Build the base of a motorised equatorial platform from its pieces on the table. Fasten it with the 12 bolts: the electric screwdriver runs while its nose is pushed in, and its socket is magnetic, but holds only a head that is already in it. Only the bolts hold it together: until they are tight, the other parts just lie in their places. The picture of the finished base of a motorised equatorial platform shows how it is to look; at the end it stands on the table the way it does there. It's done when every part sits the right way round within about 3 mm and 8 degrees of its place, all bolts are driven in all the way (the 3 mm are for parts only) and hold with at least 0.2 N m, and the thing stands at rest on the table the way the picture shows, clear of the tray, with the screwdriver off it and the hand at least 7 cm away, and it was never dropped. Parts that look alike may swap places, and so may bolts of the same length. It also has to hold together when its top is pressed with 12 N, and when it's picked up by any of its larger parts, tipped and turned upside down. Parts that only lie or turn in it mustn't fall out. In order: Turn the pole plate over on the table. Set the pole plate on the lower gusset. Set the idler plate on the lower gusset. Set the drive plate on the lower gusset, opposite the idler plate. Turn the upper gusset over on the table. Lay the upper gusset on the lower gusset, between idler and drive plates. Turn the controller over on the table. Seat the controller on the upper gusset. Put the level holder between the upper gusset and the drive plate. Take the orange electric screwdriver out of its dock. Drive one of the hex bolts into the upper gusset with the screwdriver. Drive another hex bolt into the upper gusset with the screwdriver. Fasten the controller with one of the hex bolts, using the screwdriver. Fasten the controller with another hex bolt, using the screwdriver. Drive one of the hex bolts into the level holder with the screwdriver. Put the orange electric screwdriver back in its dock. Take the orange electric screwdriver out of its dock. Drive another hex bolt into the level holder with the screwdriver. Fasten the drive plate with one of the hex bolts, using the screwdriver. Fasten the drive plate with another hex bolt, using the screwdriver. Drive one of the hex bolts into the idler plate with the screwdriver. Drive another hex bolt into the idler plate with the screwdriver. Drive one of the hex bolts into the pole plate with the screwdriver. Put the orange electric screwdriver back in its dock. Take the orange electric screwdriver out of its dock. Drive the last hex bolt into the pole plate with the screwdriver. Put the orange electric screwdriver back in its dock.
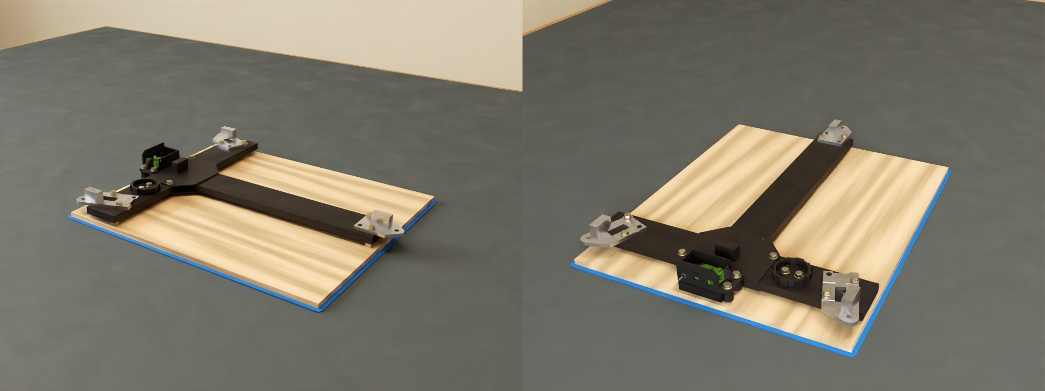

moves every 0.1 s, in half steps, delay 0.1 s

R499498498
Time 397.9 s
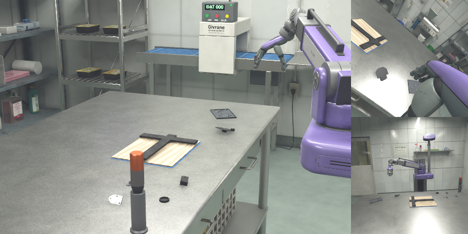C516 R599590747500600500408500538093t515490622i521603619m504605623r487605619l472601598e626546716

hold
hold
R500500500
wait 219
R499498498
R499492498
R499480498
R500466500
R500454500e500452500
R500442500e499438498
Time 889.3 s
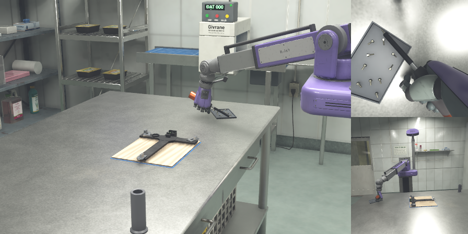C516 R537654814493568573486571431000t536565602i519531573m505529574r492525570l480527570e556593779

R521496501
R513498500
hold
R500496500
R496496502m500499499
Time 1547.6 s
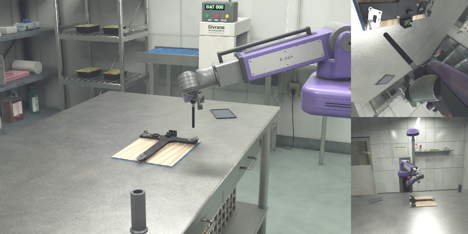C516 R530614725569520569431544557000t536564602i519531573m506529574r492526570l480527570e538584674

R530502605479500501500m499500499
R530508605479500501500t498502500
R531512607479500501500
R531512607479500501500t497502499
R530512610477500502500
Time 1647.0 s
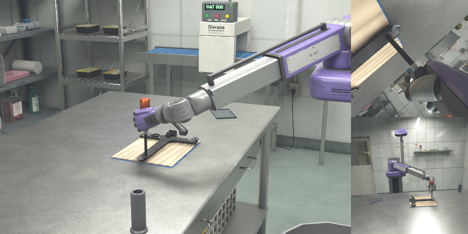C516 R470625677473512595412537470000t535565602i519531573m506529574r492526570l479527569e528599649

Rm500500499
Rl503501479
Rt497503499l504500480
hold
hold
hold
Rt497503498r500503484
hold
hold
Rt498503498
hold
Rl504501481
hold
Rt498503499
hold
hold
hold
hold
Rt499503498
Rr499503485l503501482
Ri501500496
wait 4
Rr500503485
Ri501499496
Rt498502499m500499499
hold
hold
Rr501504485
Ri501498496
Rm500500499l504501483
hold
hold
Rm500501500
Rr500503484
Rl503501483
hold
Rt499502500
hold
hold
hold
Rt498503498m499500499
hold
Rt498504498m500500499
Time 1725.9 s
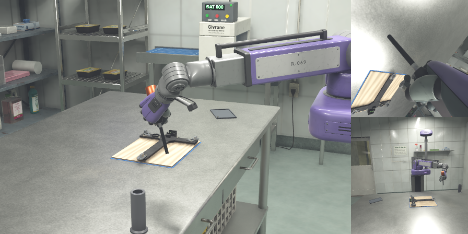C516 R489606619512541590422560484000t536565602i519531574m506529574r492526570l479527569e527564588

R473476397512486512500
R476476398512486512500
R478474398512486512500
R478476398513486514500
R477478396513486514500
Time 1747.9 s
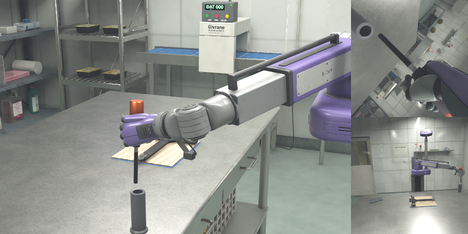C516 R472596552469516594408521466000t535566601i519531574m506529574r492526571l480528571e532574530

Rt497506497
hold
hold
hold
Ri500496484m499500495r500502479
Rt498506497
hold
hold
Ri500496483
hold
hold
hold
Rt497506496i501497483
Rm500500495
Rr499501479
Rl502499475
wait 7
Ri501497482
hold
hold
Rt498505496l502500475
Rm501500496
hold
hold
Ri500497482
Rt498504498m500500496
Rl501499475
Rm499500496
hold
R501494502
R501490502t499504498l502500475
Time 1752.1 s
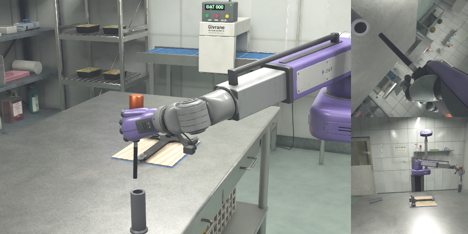C516 R472591551469516594408521466000t535565601i519531573m505529574r492525571l480528571e532570530

R503482501t499504498
hold
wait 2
Ri501498483
hold
B500498500
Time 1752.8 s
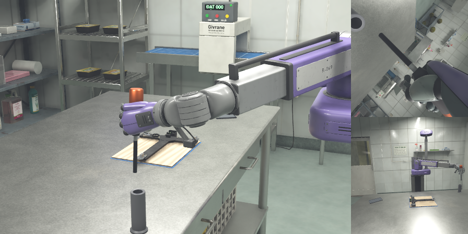C516 R472588551469516594408521466000t536565602i519531573m505529574r492525571l480528571e532568530

B502492500
B504481500
Ri500498483 B506469501
B509459501
B511452501
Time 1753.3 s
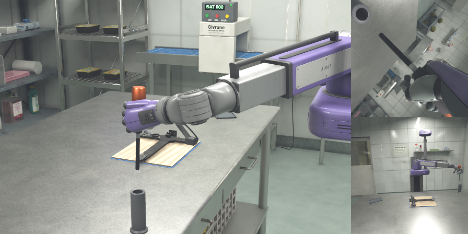C516 R474588559469516594408521466000t536565602i519531573m505529574r492525571l480528571e534568538

Rl502500475 B512445501
B512440501
B513437501
Rm500500497 B514437501
B513439501
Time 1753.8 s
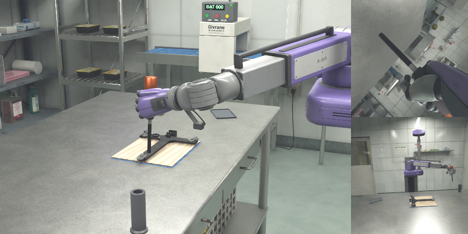C516 R480588590469516594408521466000t536565602i519531573m505529574r492525571l480528571e540568568

B512443501
Rr499502480 B511448501
Rt499505498 B509457500
B507466500
B505477501
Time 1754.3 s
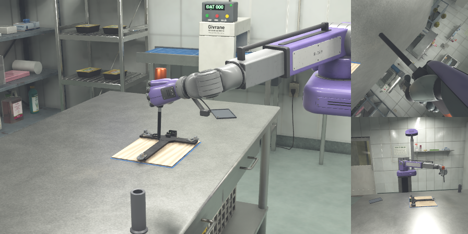C516 R485588619469516594409521466000t536565602i519531573m506529574r492525571l480528571e545568598

Rt498505497 B503488500
hold
Ri500498484
Rt498505496
hold
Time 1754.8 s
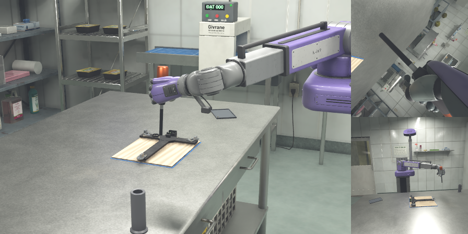C516 R486588625469516594409521466000t536565602i519531573m506529574r492525571l480528571e546568604

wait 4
Rt498504498
hold
hold
Rt499503498
hold
hold
Rt498503499
hold
R501500517498500496500
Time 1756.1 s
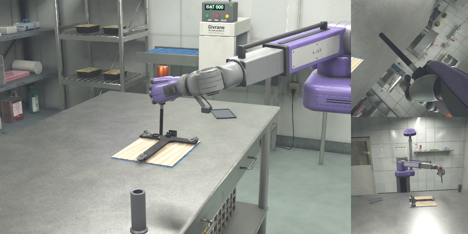C516 R486588625469516594409521466000t536565601i519531573m506529574r492525571l480528571e546568604

R504504536498502490500i500498485
R505512562495504485500
R507516581492506479500
R510522595493506477500m500500498
R511524603491506476500l501499475
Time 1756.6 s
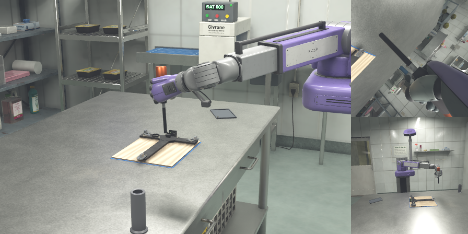C516 R488592640474522594411532468000t536565602i519531573m506529574r492525571l480528571e545566614

R513524607490506474500t499504498
R515524606489506477500
R513526607487506477500
R513526607488506479500r500502481l502500475
R516526603486506480500
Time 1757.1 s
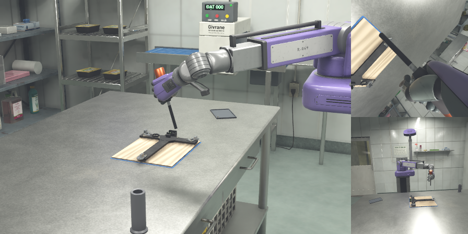C516 R491600668485535593418548469000t536565602i519531573m506529574r492525571l480528571e543564639

R519526601486508480500
R522528602485508483500
R524530602484508485500
R526532601484508485500r499502481
R527532603485508487500
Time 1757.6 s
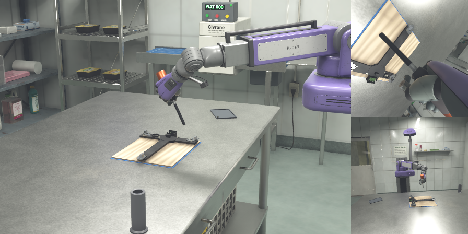C516 R497609696498547588425557467000t536565602i519531573m506529574r492525571l480528571e541564664

R528530600483508488500
R528528597482508491500m500501497
R529530599483508493500i501497486
R531530598483510493500
R534530599482510495500
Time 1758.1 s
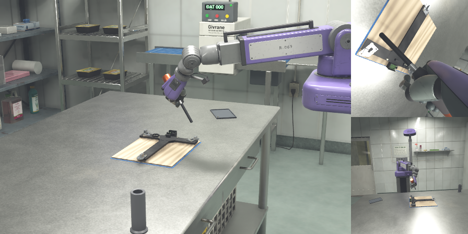C516 R504619722509559580428560464000t536565602i519531573m506529574r492525571l480528571e542567690

R535532601483510497500
R536530600481510498500
R537528597482510500500m500500498l502500475
R542526597483510501500i500498486
R544526597484510503500r499502481
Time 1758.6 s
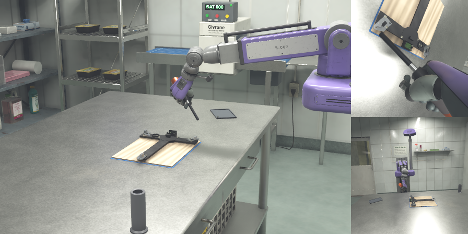C516 R514629748518571568426556462000t536565602i519531573m506529574r492525571l480528571e546572718

R545524598485512505500t498504497
R544524597485512505500
R543524595486512507500
R544522597487512510500t498504498
R545520598488510512500
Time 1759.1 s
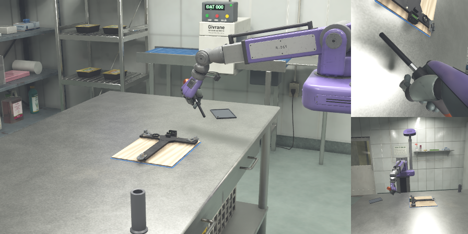C516 R525637774521581554420546462000t536566601i519531573m506529574r492525571l480528571e555577745

R545518600488510512500m500499498
R547520599491512513500
R547520599493512514500i500498487
R546520598494512516500
R548520597494512516500
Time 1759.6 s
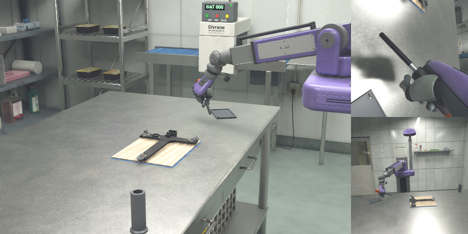C516 R537643801516588544411532467000t536566601i519531573m506529574r492525571l480528571e568582771

R548520597497510517500
R548518597500510518500
R544518588501510515500m499500497
R538520575500510513500
R526522550500506509500
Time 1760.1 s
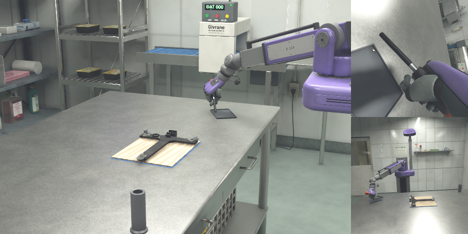C516 R549650826506591541405517476000t536566601i519531573m505529574r492525571l480528571e583590793

R515522526
R507512510t498504498i500498488
Rm501500498r500503482
hold
hold
R499498498i501498489r500503483
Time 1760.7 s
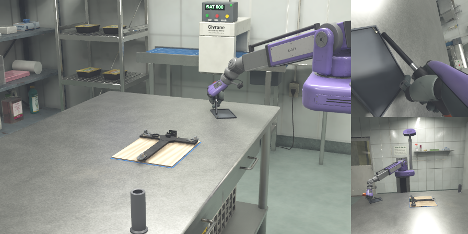C516 R552654832504591541404515477000t536565602i519531573m505529573r492525570l480527571e587595800

Rm500501499
R502496499501500502500
R502496499l503501475
hold
Ri501498490
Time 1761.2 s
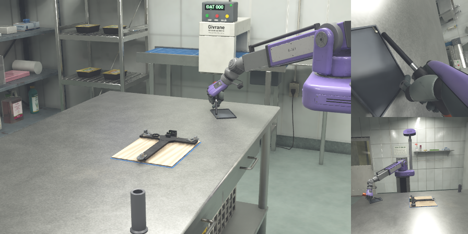C516 R551654832504591541404514477000t536565602i519531573m505529574r492525570l480527571e587596800

hold
hold
Rr499503484
Rm501500499
hold
hold
Ri501498491
hold
hold
Ri501499491m500499499
Rt499504498m499499499
hold
hold
Rr500503485
Rm500500499l502500476
Ri501499492
hold
hold
hold
Rm501501499
hold
Ri500499492l503501475
hold
Rm500500498
Rr500503485
hold
hold
hold
hold
Ri501498493
Rm499500499
Rt498504497
hold
hold
Rt498504498
Rm500499498
Rr499503485
Rm501499499
Ri500499493
hold
hold
Rm500500498
Rl502500476
hold
hold
hold
Ri501498494m500501499
hold
Rr500504485
hold
Rl503501475
hold
hold
hold
hold
Rm500500498
Ri500499494
Rr500503484
Rm500499499
Ri501499494
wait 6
Rm500500498
hold
hold
hold
hold
Rr499503483
hold
Rm500501499
Ri501498495
hold
Rr500503483
Rm500500499l502500476
hold
hold
hold
hold
Rt498503499m500499499
hold
hold
Rl503501475
Rt498504498i500498494
hold
hold
Rm500500498
hold
hold
hold
Ri501499495
hold
hold
hold
hold
hold
Rm500501499r500503482
hold
hold
Rm500500499
Rl502500476
hold
hold
Rt499504497
Rr499503482
hold
Rm500499499
Rt498503498
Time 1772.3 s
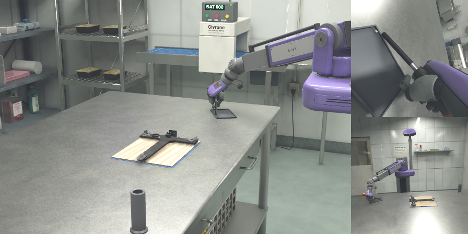C516 R551654832504591541404514477000t536566601i519532573m505528574r491525570l479527571e587596800

hold
Rl503501475
hold
Rt498503499
Rm500500499
Rr500503482
hold
Ri500498495
hold
hold
Rm500501499
hold
hold
hold
Rt499503499
Ri501499495
hold
hold
hold
Rm500500498l502500476
Rt498503497
hold
Rm500499499
hold
hold
hold
Rt499503499
Rl503501475
hold
hold
hold
Rt498503499m500500499
hold
hold
hold
Rm500501499
hold
hold
hold
Rt498504498
hold
hold
Rm500500498
hold
Ri501498496
Rm500499499
Rl502500476
hold
hold
hold
hold
Rt499503497
hold
Ri500499495
Rl503501475
Rm500500499
Rt498503499
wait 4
R496496497502496499500m500501499
R489496496503488496500t498503499
R483498497503480496500
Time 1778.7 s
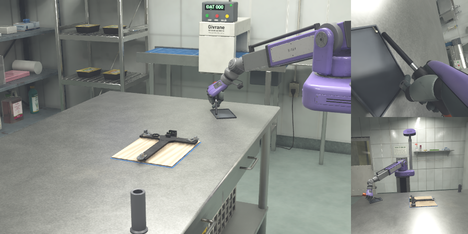C516 R551654832503591542404514476000t536565601i519531573m505529574r492525570l480527571e587596800

R479498497503476496500
R478498495504476494500i501499496
R480496494505480496500
R488498494501486497500
R497500493t499503498m501500498
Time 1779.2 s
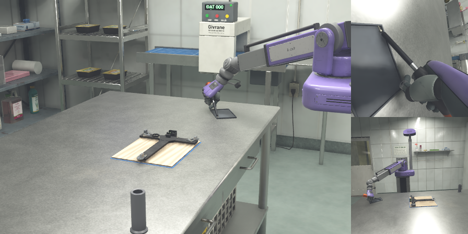C516 R545655831499589545411520459000t536565602i519531574m505529574r492525570l480527571e581595802

R501500493
R502500495
R501500497m500499499l502500476
R501498497
R502496495
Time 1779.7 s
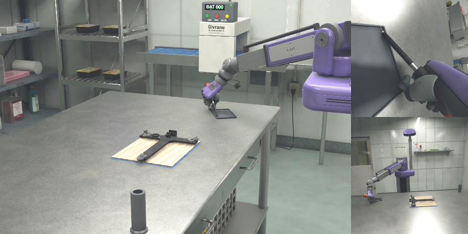C516 R545656830498589545412520456000t536565602i519531573m506529574r492525570l480527571e581596802

R502496495
R503496496503502496500
R505496497504508489500m499500499
R508496498503510483500
R511498499504512480500
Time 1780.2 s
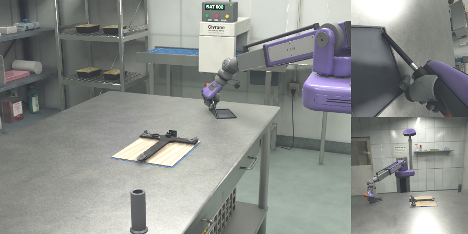C516 R546655829503589546412524459000t536565602i519531573m506529574r492525570l479527571e580595801

R513496498504514480500l503501475
R512496497507512481500
R509496496507512481500
R509494496506512480500
R509494496506512480500
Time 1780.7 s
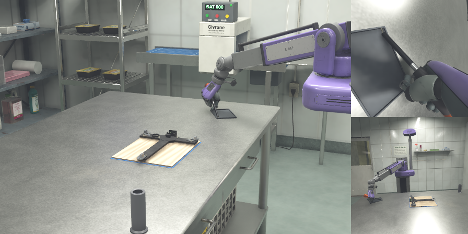C516 R549655830523585547414540470000t536565602i519531573m505529574r492525570l480527571e574593798

R508494494506512480500m501500499
R510494493506512480500
R508494494507512481500
R506492495505508487500
R505488496504504494500
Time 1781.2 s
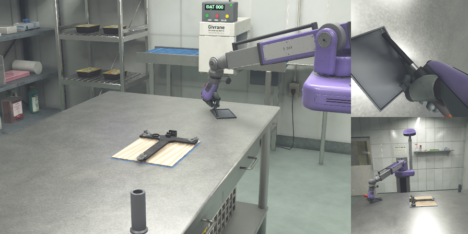C516 R552654829543577546420556481000t536565602i519531573m506529574r492525570l479527571e566592796

R501488497
R499488498t498504498
R499492503
R500494504
R502496508
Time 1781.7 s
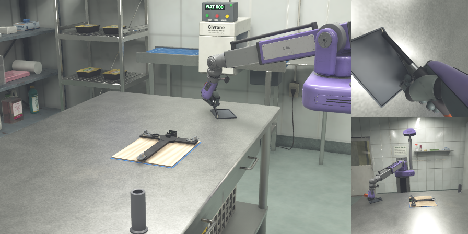C516 R552652829546575547421559483000t536566602i519531573m506529574r492525570l480527570e565590795

R500496509m499501499l502500476
R501496506
R501496502t498503499
hold
Rl503501476
